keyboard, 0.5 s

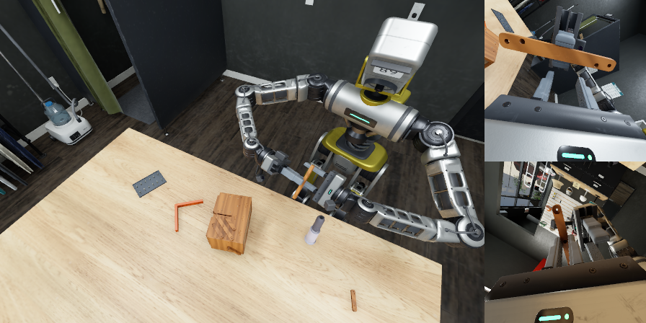R 163 628 419, 72 0 -69, 53 64 55, 13. L 186 650 467, -72 -1 69, 45 -77 46, 44. Base. Camera 1000, -3 78 62, 100 3 0

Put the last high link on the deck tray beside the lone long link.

R> a43 f6 w33 k5 q1 j11 x13 L> d37 r3 s41 l3 z4
